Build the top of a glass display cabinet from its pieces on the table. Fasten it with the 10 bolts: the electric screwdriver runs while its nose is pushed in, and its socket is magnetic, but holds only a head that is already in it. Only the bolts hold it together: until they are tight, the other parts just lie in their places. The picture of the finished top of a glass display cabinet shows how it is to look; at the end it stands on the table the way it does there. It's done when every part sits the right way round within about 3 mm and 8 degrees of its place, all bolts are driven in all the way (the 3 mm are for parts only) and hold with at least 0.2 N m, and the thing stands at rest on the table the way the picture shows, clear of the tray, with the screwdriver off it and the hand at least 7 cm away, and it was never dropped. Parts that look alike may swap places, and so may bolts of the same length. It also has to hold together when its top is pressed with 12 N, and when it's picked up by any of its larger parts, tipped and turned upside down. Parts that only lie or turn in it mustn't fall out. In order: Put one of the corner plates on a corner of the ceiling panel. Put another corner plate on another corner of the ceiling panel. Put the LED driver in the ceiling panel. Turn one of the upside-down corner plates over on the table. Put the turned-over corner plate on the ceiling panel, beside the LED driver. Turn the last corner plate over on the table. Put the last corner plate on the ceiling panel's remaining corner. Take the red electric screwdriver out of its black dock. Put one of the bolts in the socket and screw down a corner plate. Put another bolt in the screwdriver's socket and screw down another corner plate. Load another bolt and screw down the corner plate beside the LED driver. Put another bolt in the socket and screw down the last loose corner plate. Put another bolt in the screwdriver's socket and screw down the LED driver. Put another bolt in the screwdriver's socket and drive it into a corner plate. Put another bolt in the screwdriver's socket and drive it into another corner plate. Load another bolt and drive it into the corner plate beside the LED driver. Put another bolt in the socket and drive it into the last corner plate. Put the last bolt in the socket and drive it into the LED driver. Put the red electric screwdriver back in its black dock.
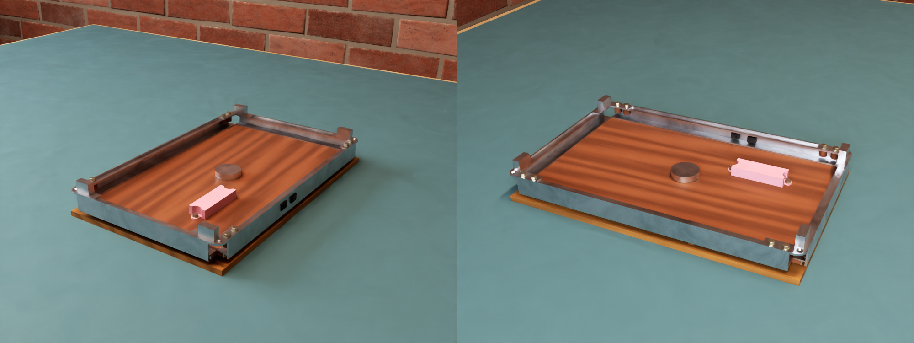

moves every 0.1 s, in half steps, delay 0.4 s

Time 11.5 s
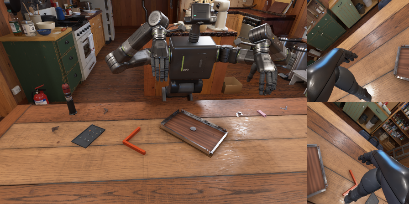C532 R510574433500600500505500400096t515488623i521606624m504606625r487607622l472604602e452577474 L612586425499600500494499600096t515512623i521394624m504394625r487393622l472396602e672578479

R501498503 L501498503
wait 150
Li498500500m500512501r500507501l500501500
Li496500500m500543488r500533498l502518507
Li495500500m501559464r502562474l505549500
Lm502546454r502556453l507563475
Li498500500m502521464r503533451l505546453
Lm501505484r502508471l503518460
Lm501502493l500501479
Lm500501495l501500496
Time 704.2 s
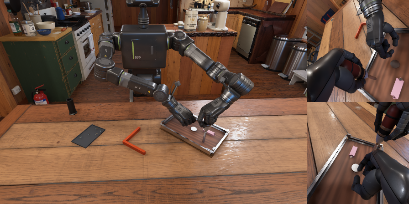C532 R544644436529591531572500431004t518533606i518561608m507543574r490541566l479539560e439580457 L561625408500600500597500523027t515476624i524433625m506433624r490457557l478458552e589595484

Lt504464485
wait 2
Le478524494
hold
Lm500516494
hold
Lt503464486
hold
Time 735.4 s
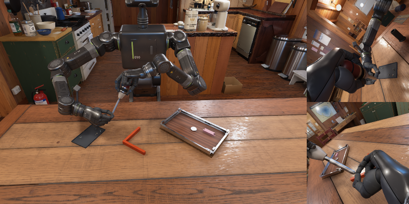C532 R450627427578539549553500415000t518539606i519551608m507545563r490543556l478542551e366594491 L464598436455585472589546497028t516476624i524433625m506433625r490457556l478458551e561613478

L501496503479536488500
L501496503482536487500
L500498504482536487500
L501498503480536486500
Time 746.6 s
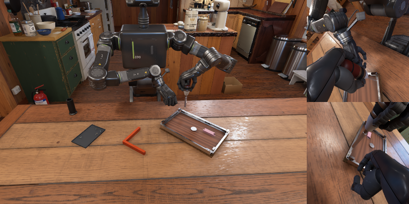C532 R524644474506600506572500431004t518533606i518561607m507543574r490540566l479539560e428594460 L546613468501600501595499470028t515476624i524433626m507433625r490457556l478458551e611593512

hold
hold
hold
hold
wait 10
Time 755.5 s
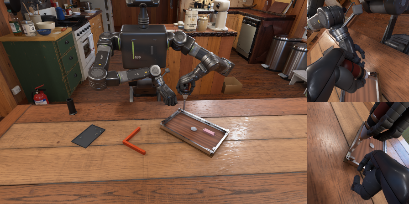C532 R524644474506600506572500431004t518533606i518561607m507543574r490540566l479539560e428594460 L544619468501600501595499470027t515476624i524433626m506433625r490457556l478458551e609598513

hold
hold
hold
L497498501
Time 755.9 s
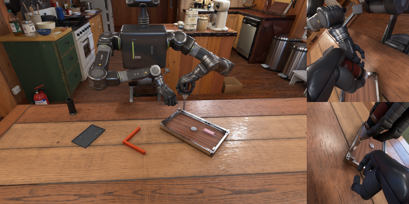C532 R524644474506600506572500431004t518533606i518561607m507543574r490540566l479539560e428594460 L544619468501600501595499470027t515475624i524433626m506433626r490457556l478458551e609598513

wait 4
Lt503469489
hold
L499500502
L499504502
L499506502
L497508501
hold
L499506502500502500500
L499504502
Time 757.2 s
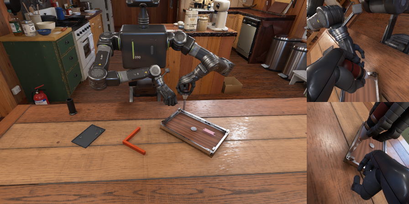C532 R524644474506600506572500431004t518533606i518561607m507543574r490540566l479539560e428594460 L544619468501600501595499470027t515475624i524433626m506433625r490457556l478458551e609599513

hold
L497506501
hold
hold
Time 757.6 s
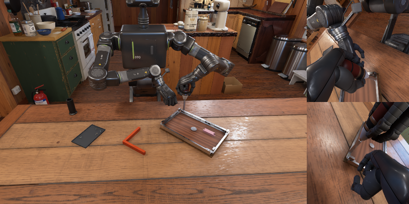C532 R524644474506600506572500431004t518533606i518561607m507543574r490540566l479539560e428594460 L544620468501600501595499470027t515475624i524433626m506433625r490457556l478458551e609599513

hold
hold
hold
L499506502500502500500
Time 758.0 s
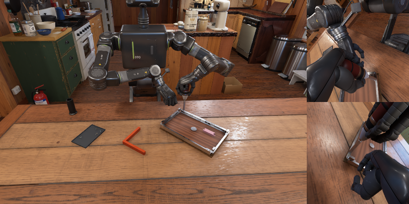C532 R524644474506600506572500431004t518533606i518561607m507543574r490540566l479539560e428594460 L544620468501600501595500470027t515475624i524433626m506433625r490457556l478458551e609599513

hold
hold
Lt504469489
hold
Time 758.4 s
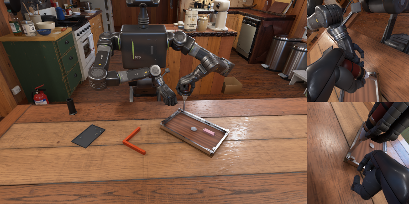C532 R524644474506600506572500431004t518533606i518561607m507543574r490540566l479539560e428594460 L544620468501600501595500470027t515475624i524433626m506433625r490457556l478458551e609599513

L497506501
Li498517494
L497506501501502498500
hold
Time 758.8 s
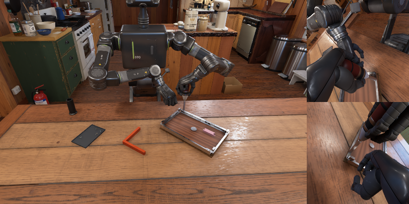C532 R524644474506600506572500431004t518533606i518561607m507543574r490540566l479539560e428594460 L544620469501600501595500469027t515475624i524433626m506433625r490457556l478458551e609599513

Lt503469489
hold
L499506502
hold
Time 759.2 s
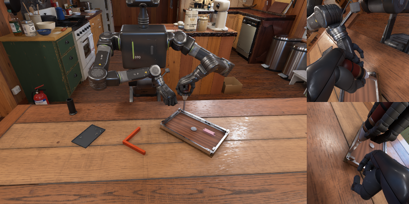C532 R524644474506600506572500431004t518533606i518561607m507543574r490540566l479539560e428594460 L544621469501600501595499469027t516476624i524433625m506433625r490457556l478458551e609599513

hold
hold
hold
L499506502
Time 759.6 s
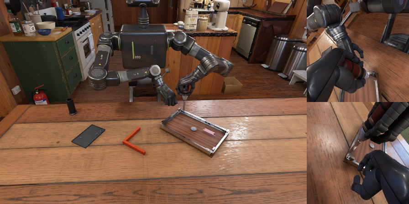C532 R524644474506600506572500431004t518533606i518561607m507543574r490540566l479539560e428594460 L544621468501600501595499468027t516476624i524433625m506433625r490457556l478458551e609599513

L499506502500502500500t499469489m500511496
L497496501500500500500t490469489m500506498
Lt486469488m501504498
Lt493469489m500509497
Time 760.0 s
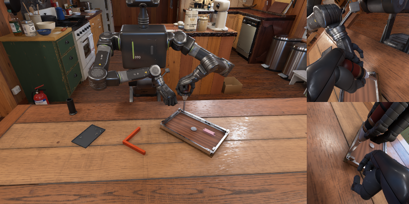C532 R524644474506600506572500431004t518533606i518561607m507543574r490540566l479539560e428594460 L544621468501600501595499468027t523476624i524433625m506436624r490457556l478458551e609599513

Lt499471489i497517495m500513495
Lt502471490m500514495
L499500502
L504498502498502504500
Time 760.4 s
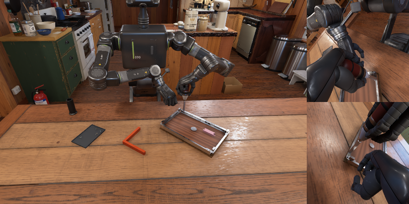C532 R524644474506600506572500431004t518533606i518561607m507543574r490540566l479539560e428594460 L544620468501600501595499469027t515475624i524433625m506432626r490457556l478458551e609599513

L511496501498502508500t503470490
L517498502500500513500
L520498501500500518500
L522498500499500520500
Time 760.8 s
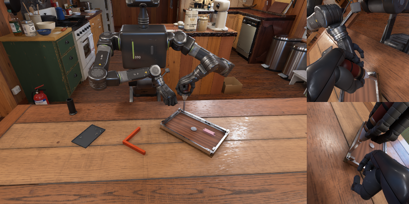C532 R524644474506600506572500431004t518533606i518561607m507543574r490540566l479539560e428594460 L544620468501600501595499469027t513475624i524433625m507432625r490457556l478458551e609599513

L522500500499500520500t504470489
L522500500499500520500
L522500500499500520500
L524502500501500521500
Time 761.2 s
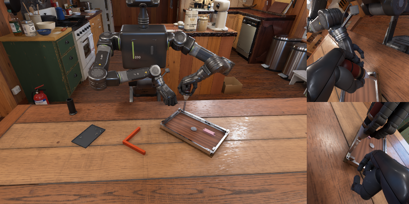C532 R524644474506600506572500431004t518533606i518561607m507543574r490540566l479539560e428594460 L547620468493600501595507468027t513475624i524433625m507432625r490457556l478458551e611598517

L524500500502500519500
L522498500500500518500t504470489
L518494500498500514500
L509488500498500508500m499515494
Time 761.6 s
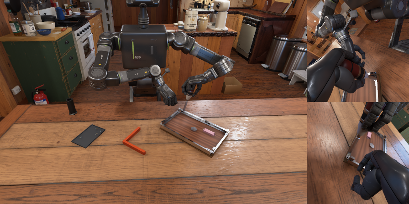C532 R524644474506600506572500431004t518533606i518561607m507543574r490540566l479539560e428594460 L551620468479598501593520468027t514475624i524433626m507432626r490457556l478458551e613598523

L502478501t504470489
L497466501i497518494
L496456500
L497446501t504470489
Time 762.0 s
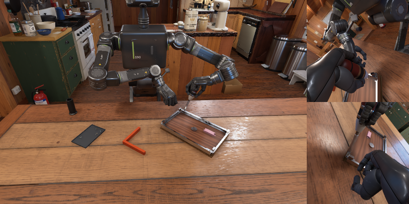C532 R524644474506600506572500431004t518533606i518561607m507543574r490540566l479539560e428594460 L555621468467594501589532468028t514475624i524433626m507432626r490457556l478458551e614598527

L498446504m499514495
L498460504
hold
hold
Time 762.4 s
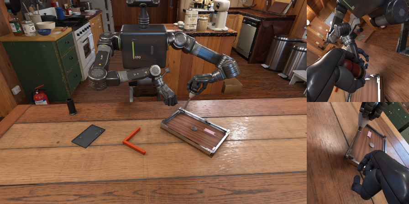C532 R524644474506600506572500431004t518533606i518561607m507543574r490540566l479539560e428594460 L556616468466594501589533468027t515475624i524433626m507432625r490457556l478458551e615597526

hold
hold
Lm500513495
hold
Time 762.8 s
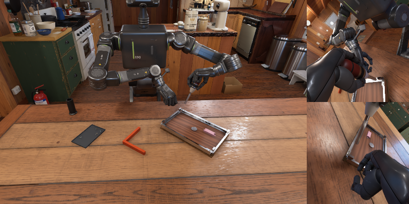C532 R524644474506600506572500431004t518533606i518561607m507543574r490540566l479539560e428594460 L556609468466594501589533468027t516475624i524433626m506433625r490457556l478458551e615595525

hold
hold
hold
hold
hold
Lt502470489
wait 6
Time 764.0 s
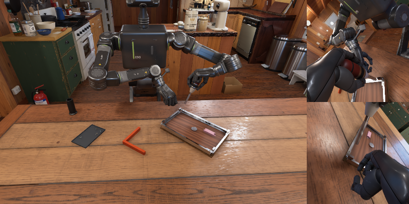C532 R524644474506600506572500431004t518533606i518561607m507543574r490540566l479539560e428594460 L556609468466594501589533468027t516475624i524433626m506433625r490457556l478458551e615595525

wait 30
Lt502470489
hold
hold
hold
hold
hold
hold
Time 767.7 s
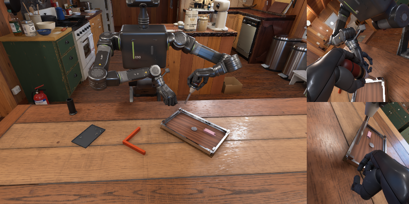C532 R524644474506600506572500431004t518533606i518561607m507543574r490540566l479539560e428594460 L556609468466594501589533468027t515475624i524433626m506433625r490457556l478458551e615595525

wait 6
R497494501
R490478497500502500500
R477466491501506498500
R448474479501512498500
R421494466501518498500
R406504460502522496500e405498512
R403506458502524496500
R403504458502524496500
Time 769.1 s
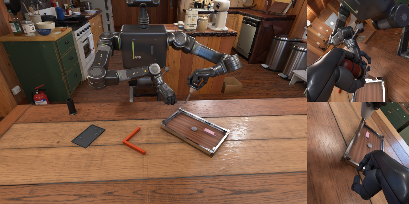C532 R522641473506600507571500429004t518533606i518561607m507543574r490540566l479539560e426593459 L556609468466594501589533468027t515475624i524433626m506433625r490457556l478458551e615595525

R404504456502524496500
R404504459504522497500e407488537 Li496518494
R404506459504522497500
R404504456502524496500
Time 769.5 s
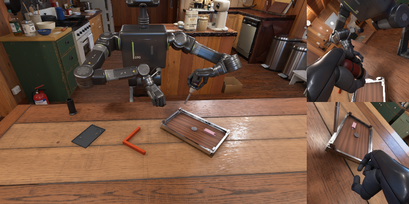C532 R505640465510599506560499420004t518533606i518561607m507543574r490540566l479539560e409592462 L556609468466594501589533468027t515475624i524433626m506433625r490457556l478458551e615595525

R402504455501524498500e419482550 Li498518494
R400502454501524498500
R399504456502524496500
R401504457500524496500
